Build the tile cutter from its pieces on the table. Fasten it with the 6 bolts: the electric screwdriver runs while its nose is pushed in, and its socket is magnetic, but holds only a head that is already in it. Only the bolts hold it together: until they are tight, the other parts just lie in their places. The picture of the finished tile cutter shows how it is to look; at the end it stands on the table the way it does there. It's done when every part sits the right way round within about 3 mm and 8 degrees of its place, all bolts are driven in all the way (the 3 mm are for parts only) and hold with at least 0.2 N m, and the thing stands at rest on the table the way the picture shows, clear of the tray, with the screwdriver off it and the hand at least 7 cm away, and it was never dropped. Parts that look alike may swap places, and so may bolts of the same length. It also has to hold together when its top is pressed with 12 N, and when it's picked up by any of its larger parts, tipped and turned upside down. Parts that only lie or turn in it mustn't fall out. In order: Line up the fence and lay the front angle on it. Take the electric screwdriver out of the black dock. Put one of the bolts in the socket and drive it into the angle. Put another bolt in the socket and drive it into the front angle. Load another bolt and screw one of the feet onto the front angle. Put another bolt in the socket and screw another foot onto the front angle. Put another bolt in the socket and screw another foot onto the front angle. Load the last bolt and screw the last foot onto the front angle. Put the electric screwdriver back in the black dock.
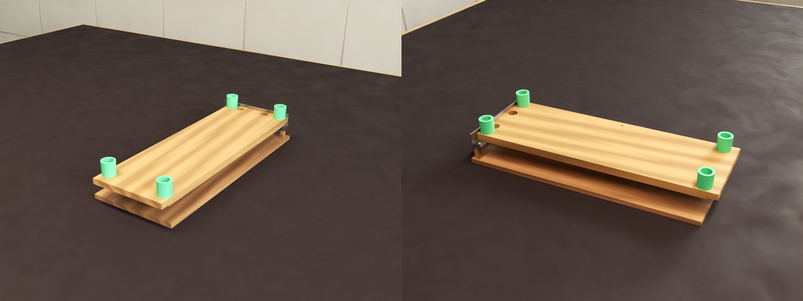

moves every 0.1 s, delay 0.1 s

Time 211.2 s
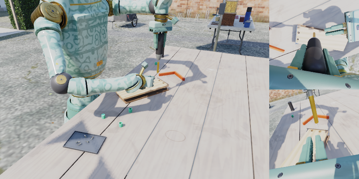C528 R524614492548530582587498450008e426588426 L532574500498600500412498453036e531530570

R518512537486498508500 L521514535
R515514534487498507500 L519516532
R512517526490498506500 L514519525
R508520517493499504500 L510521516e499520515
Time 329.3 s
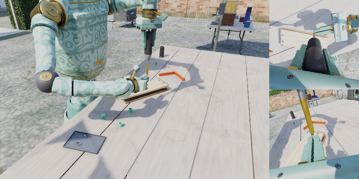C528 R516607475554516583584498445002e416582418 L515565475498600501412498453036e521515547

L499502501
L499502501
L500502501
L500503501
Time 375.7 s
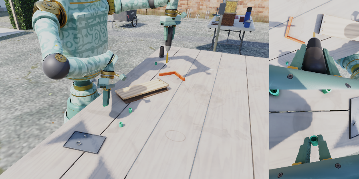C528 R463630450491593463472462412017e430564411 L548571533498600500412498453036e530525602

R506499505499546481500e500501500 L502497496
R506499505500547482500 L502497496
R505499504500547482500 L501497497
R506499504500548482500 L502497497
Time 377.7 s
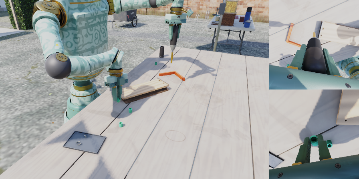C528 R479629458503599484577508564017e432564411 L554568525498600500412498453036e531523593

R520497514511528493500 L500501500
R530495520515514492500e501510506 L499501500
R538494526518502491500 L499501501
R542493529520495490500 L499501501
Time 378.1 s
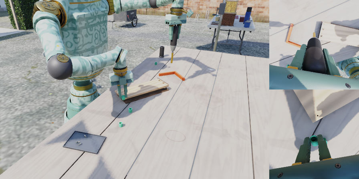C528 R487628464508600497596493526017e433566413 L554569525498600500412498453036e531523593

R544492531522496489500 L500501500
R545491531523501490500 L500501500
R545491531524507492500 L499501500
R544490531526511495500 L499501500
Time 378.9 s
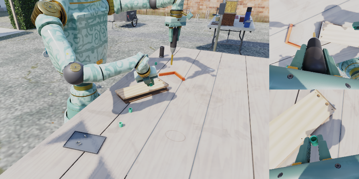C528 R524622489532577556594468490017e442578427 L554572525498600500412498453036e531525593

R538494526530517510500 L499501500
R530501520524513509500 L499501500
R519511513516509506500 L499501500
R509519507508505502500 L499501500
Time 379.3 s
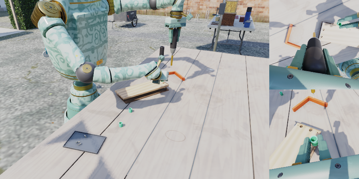C528 R540620500538554575591494459017e449583441 L554573525498600500412498453036e532526593

R502520503 L499500500
R499516501 L499499500
R499510500500500500500 L499499500
hold
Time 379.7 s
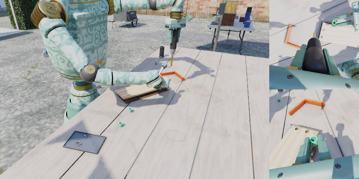C528 R542628502540550577589499455017e450585448 L554574525498600500412498453036e532526593

hold
hold
hold
hold
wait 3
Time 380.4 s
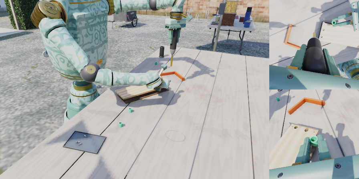C528 R542629502540550577589499455017e451586448 L554574525498600500412498453036e532526593

hold
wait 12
R500499501500500500491 L498499499
R501499503499500500491 L496501496
R503500507499500500491 L494504490
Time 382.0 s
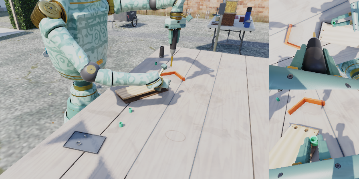C528 R543629502540550577589499455017e451586448 L553574525498600500412498453036e532526593

R505501511 L491508483
R506501513 L488511479
R507501514 L487512478
R507502514 L488512480
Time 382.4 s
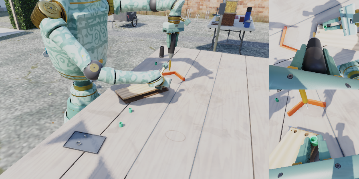C528 R545629506540550577589499455017e453585452 L550578518498600501412498453036e532528588

R505503512499501500500 L491513485
R503503509 L494513491
R502503505 L497512497
R501503502 L498510499
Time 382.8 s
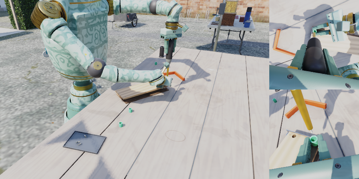C528 R547631512540551576589499454017e456584457 L547585512498600501412498453036e532531582

R500503500 L499507500
L499503500
L499500500
hold
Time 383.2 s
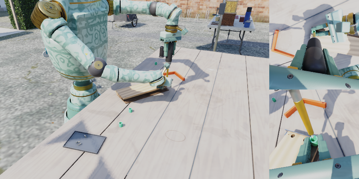C528 R547632512540551576589499454017e457584458 L547588511498600500412498453036e532534582

hold
hold
hold
hold
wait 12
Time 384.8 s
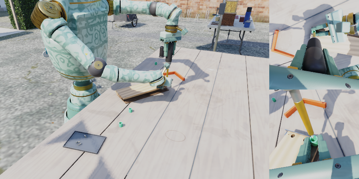C528 R547632512540551576589499454017e457584458 L547588511498600500412498453036e532534582

hold
hold
hold
hold
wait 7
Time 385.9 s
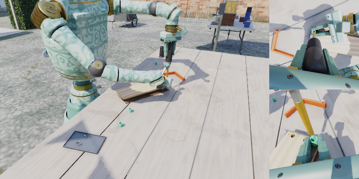C528 R547632512540551576589499454017e457584458 L547588511498600500412498453036e532534582

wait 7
L500500501
L500501501
L500502501
L500504501
L500505501
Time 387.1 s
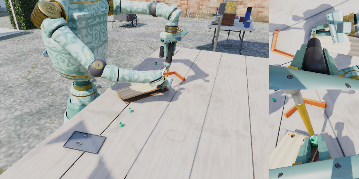C528 R547632512540551576589499454017e457584458 L547589512498600500412498453036e532535582

L500504501
R499499500 L500502500
L499501500
L499500500
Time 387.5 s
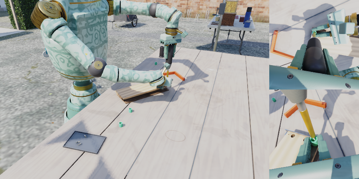C528 R547632512540551576589499454017e456584458 L547592512498600500412498453036e532536582

hold
hold
hold
hold
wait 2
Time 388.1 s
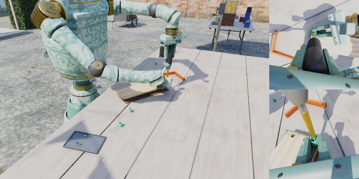C528 R547632512540551576589499454017e456584458 L547592512498600500412498453036e532536582

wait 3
L499500500
L498502500
L498504501
L498504501
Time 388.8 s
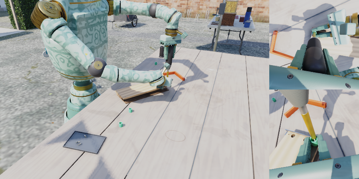C528 R547632512540551576589499454017e456584458 L547593512498600500412498453036e532537582

L499504500
L500504500
L500504500
L499504500
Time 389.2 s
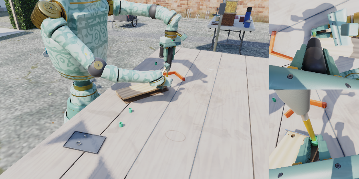C528 R547632512540551576589499454017e456584458 L547596512498600500412498453036e532538582

L499506500
L499504500
hold
hold
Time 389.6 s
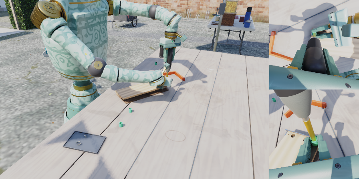C528 R547632512540551576589498454017e456584458 L547596512498600500412498453036e532539582

hold
hold
hold
L500503501
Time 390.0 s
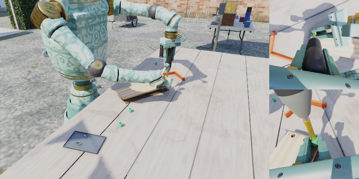C528 R547632512540551576589498454017e456584458 L547596512498600501412498453036e532539582

hold
L500503501
L499504500
hold
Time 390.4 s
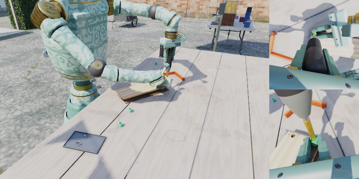C528 R547632512540551576589498454017e456584458 L547597512498600500412498453036e532539582

hold
hold
L499504501
hold
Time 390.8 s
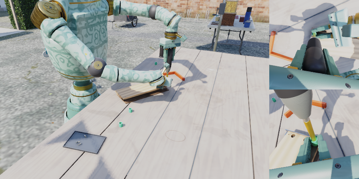C528 R547632512540551576589498454017e456584458 L547597512498600501412498453036e532539582

hold
hold
hold
L500504500
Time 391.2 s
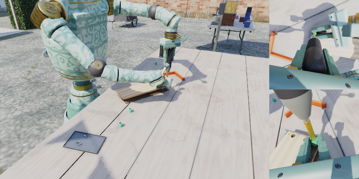C528 R547632512540551576589498454017e456584458 L547597512498600500412498453036e532539582

hold
hold
hold
hold
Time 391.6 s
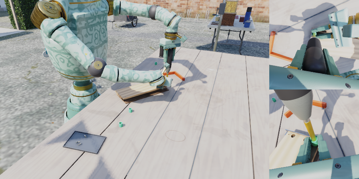C528 R547632512540551576589498454017e456584458 L547597512498600500412498453036e532539582

L499504501
hold
hold
hold
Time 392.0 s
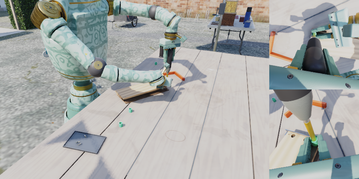C528 R547632512540551576589498454017e456584458 L547597512498600500412498453036e532540582

L500504500
hold
hold
hold
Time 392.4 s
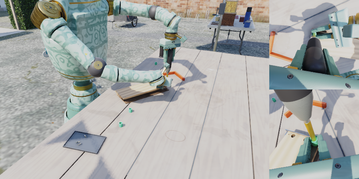C528 R547632512540551576589498454017e456584458 L547598512498600500412498453036e532540582

hold
L499504501
hold
hold
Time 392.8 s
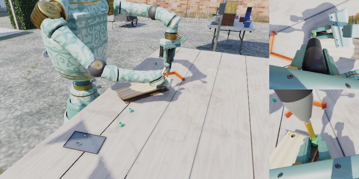C528 R547632512540551576589498454017e456584458 L547598512498600500412498453036e532540582

hold
hold
L500504500
hold
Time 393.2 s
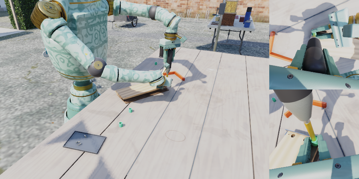C528 R547632512540551576589498454017e456584458 L547598512498600500412498453036e532540582

hold
L499504501500501500500
hold
hold
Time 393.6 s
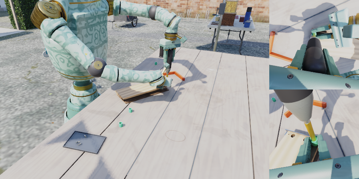C528 R547632512540551576589498454017e456584458 L547598512498600500412498453036e532540582

hold
hold
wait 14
L499503500
L499502500
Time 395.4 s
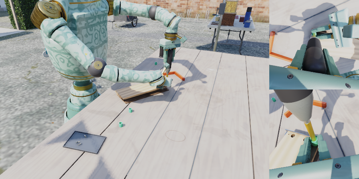C528 R547632512540551576589498454017e456584458 L547598512498600500412498453036e532540582

L499499501
L499496501
R500500500 L499492501
R500501500 L499488500
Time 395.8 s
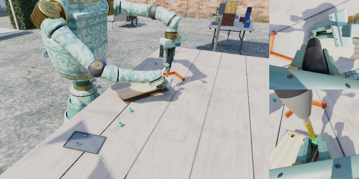C528 R547632512540551576589498454017e456584458 L547597512498600500412498453036e532539582

L499482500
L500481500
R499500500 L500482500
R499501500 L500485500
